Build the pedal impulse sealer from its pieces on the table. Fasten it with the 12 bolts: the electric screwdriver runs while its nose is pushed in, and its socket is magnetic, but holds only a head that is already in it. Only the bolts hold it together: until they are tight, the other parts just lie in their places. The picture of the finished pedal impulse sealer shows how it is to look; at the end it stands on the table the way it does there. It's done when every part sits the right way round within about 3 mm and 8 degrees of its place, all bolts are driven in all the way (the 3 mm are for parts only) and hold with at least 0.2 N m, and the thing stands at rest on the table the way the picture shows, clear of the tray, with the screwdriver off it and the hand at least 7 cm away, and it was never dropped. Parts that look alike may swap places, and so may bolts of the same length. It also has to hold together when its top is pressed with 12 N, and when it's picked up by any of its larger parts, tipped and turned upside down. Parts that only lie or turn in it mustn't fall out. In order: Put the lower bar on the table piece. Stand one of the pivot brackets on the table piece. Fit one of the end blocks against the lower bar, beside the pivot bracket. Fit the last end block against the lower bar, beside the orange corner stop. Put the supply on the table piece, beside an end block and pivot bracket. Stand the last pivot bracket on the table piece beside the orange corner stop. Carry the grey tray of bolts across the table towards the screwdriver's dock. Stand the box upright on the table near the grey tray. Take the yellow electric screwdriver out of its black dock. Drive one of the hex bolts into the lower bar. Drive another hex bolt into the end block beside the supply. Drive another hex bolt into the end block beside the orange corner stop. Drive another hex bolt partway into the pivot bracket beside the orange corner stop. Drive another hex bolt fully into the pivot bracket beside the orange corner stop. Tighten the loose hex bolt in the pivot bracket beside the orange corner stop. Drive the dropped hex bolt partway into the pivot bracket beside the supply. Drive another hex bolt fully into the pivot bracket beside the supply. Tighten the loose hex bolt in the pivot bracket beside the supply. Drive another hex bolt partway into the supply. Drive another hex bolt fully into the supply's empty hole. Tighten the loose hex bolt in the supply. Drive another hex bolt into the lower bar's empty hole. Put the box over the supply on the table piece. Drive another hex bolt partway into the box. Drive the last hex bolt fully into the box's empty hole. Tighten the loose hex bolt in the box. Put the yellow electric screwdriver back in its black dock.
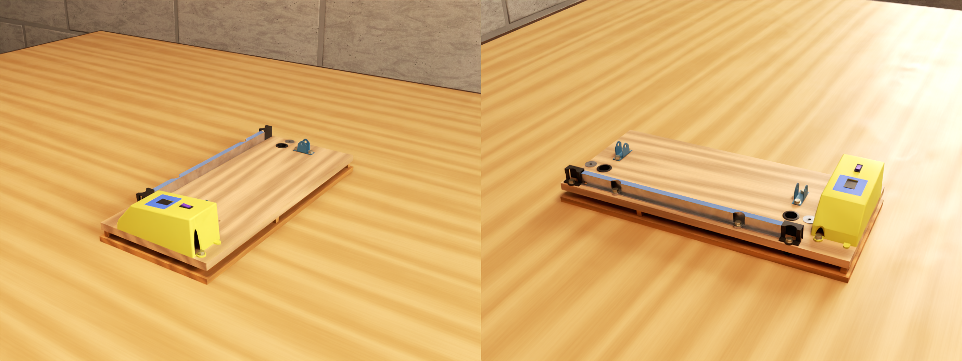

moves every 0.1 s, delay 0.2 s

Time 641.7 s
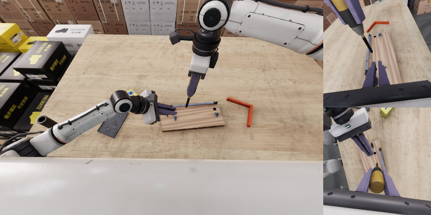C559 R529597331501600499528501596034e597536295 L514630323570568520513516402009e406591266

R472508515501486500500 L447502498503508520500
R482510510501490500500 L448503497502509519500
R492511505501495501500 L448503497501509519500
R497509502 L448503497501509519500e484478503
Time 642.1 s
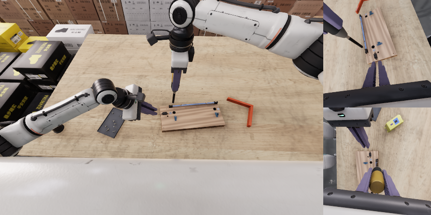C559 R515600338502600499505501600034e581537301 L490630322549586518495523403009e396580269

R500504500500500500500 L447502498501509519500
L447503498500509520500
L447505497498510520500
L449509497497511521500
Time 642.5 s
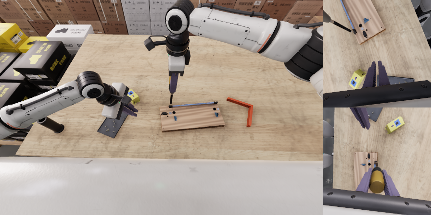C559 R514604339501600500502500600034e578539302 L467631322524596515476521405009e388571270

R500499500 L451514498497511522500
L457517499498510521500e502496507
L467519499497508517500
L480516499498505511500
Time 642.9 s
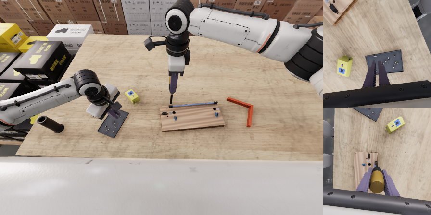C559 R514604339501600500502500600034e578539302 L445636321495599510456507410009e385567271

L491511499499503506500
L497506500
hold
hold
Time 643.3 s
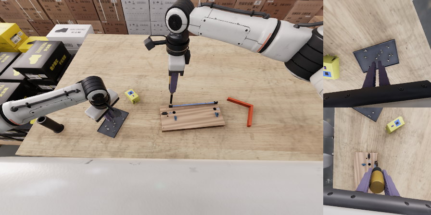C559 R514604339501600500503500600034e578539302 L438642321481598509449498414009e387567272

hold
hold
hold
hold
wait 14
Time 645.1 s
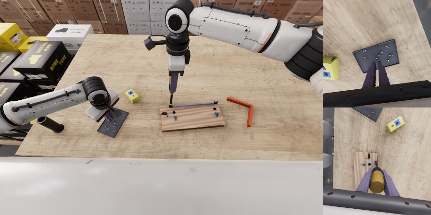C559 R514604339501600500503500600034e578539302 L437642321481598509449498414009e387567272

hold
hold
hold
hold
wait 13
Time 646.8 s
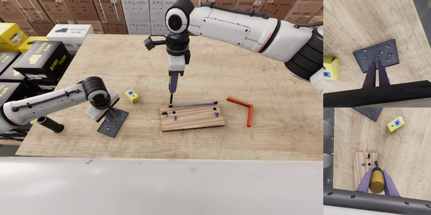C559 R514604339501600500503500600034e578539302 L437642321481598509449498414009e387567272

hold
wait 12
R500500500 L500501500500499500500
R500502500e500498500 L500503499500498500500
R500504499 L500506499500497500500
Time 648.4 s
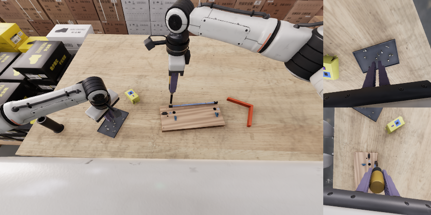C559 R514604339501600500503500600034e578539302 L437642321481598509449498414009e387567272

R500504499 L500508500500497500500
R500503499 L500508500500498500500
R500501499 L500505500
R500500498 L501502499
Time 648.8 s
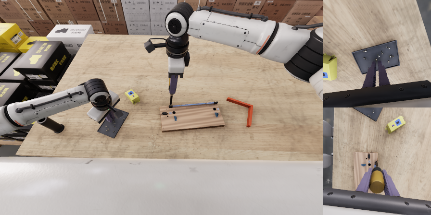C559 R514606339501600500502500600034e578539302 L437645321481598508453498412009e388569272

hold
R500500499
L500501500
R500501500
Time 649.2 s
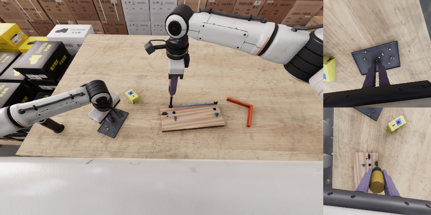C559 R514607338501600500503500600034e579540302 L437646321480598508453498411009e388569272

R500501500
R500501500
hold
hold
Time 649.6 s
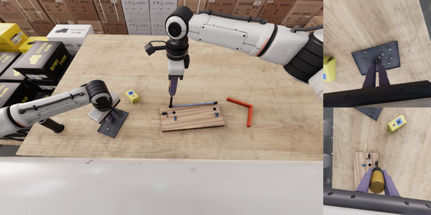C559 R514607338501600500503500600034e579540302 L437646321481598508453498412009e388569272

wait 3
L500501500500499500497
R499500500
R499501500
R500501499
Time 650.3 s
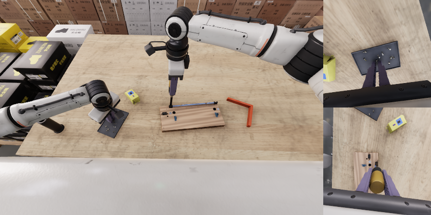C559 R514608338501600500503500600034e579540301 L437646321481598508454498411009e388569272

R501500498 L500501500500501500497
R501499499
R501500501 L500501499500500500500
R500500502 L500501499500500500504
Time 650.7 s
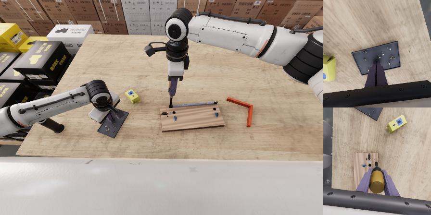C559 R514608338501600500502500600034e579541301 L438646321481598508454498411002e388569272

R499500502
R499500500
R499500499
R500500498
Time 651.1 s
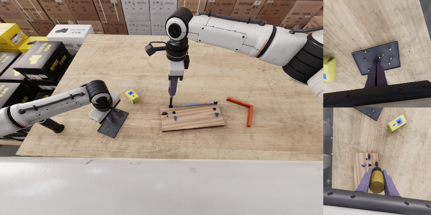C559 R513608338501600499503501600034e578541302 L438646321481598508454498411002e388569272

hold
R501500500
hold
R500500501
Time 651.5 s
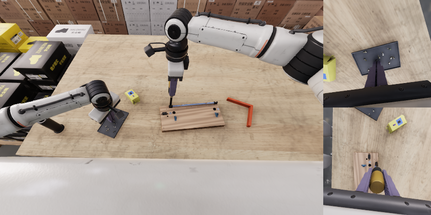C559 R513608338501600500503500600034e579541301 L438646321481598508454498411002e388569272

hold
R500500500
hold
hold
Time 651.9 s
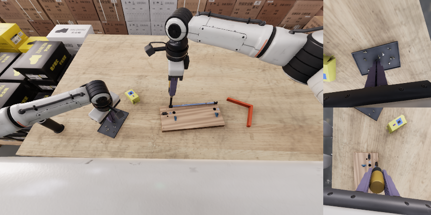C559 R513608338501600500503500600034e578541302 L438646321481598508454498411002e388569272

hold
R500502500
R500504500
R500505500
hold
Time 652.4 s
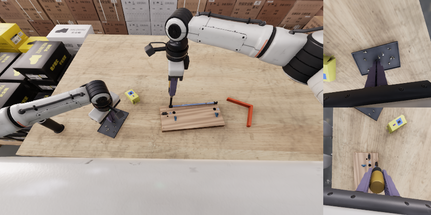C559 R513608338501600500503500600034e579541302 L438646321481598508454498411002e388569272

hold
hold
hold
R500504500
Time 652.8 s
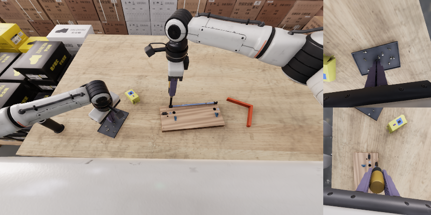C559 R513609338501600500503500600034e578541302 L438646321481598508454498411002e388569272

hold
hold
hold
hold
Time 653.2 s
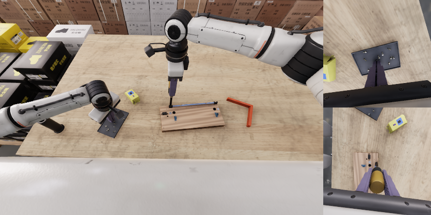C559 R513609338501600500503500600034e578541302 L438646321481598508454498411002e388569272

R501501500
R500499500
R500499501
hold
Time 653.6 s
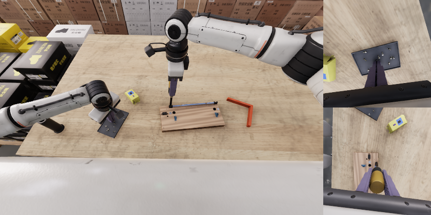C559 R513609338501600500502500600034e578541302 L438646321481598508454498411002e388569272

hold
hold
hold
hold
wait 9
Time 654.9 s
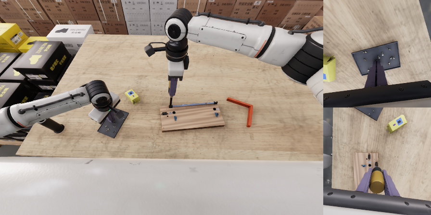C559 R513609338501600499503501600034e578541302 L438646320481598508454498411002e388569272

hold
hold
hold
hold
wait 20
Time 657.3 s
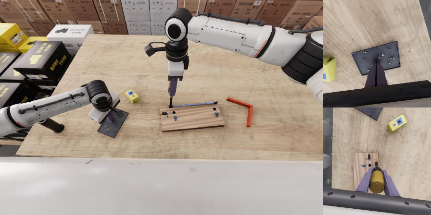C559 R513609338501600499503501600034e578541302 L438646320481598508454498411002e388569272

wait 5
L499500500
L500498500
L502494501500499499500
L508486502500498495500
L515480502500496490500
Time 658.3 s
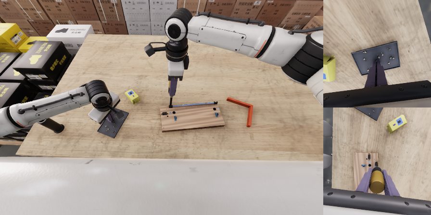C559 R513608338501600499503501600034e578541301 L438646320481598508454498411002e388569272

L527476503501494483500
L537477504500492479500
L545483505499491477500
L550489505499491476500e501505498
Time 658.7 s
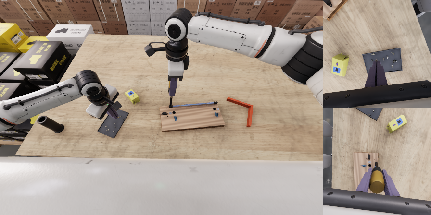C559 R513609338501600499503501600034e578541302 L447637321500600508461507408002e386567271

L552493506499492477500
L552496507498492477500
L553498507497492478500
L552497507497493478500
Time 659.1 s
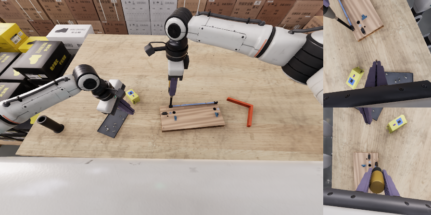C559 R513608338501600499503501600034e578541302 L469632324533594507478515404002e387569271

L552497507496493478500
L552497507495493477500
L551500506494494476500
L548503506494494475500
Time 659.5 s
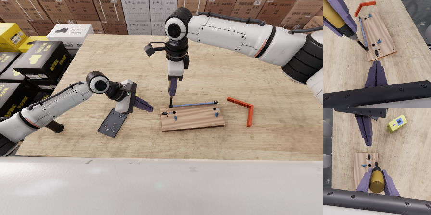C559 R513608338501600499503501600034e578541302 L492631327562578506494513401002e394578270

L542507506494494477500
L532512505494495480500
L520514505496497487500
L509513505499498493500
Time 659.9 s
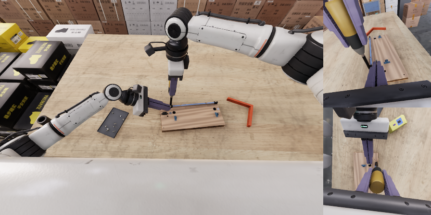C559 R513608338501600499503501600034e578541301 L512633329585552506505503400002e406590267

L503509504
L500506501500500500500
L499503501
hold
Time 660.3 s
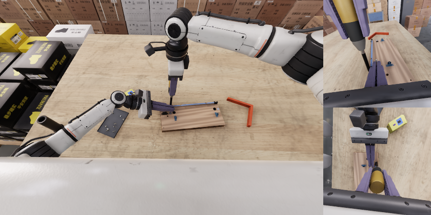C559 R513608338501600499503501600034e578541302 L515638331590544507508500400002e413595265

hold
hold
hold
hold
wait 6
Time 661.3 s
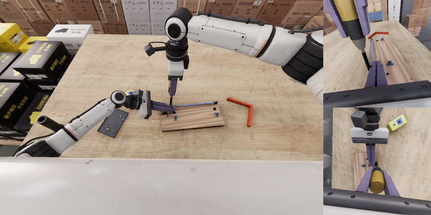C559 R513608338501600499503501600034e578541302 L515638331590544507507500400002e413595265

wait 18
L500501501
L500503502
L500502502
L500501503
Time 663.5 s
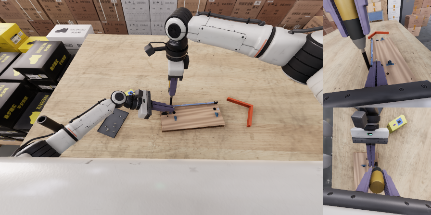C559 R513608338501600499503501600034e578541302 L515639332590544507507500400002e414595265

L500501503
L500500503
L499500503
L499500503
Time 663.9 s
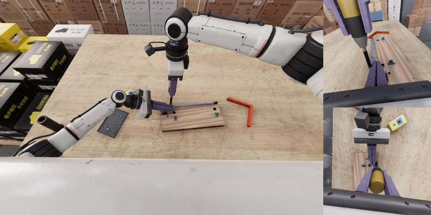C559 R513608338501600499503501600034e578541302 L515639333590544507507500400002e415595266

hold
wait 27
R500501500
R500504500
R500506500
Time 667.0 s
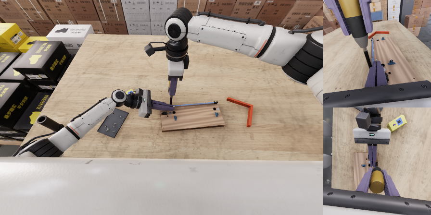C559 R513608338501600500503500600034e578541302 L515639333590544506507499400002e415595266

R501506500
hold
hold
R500504500
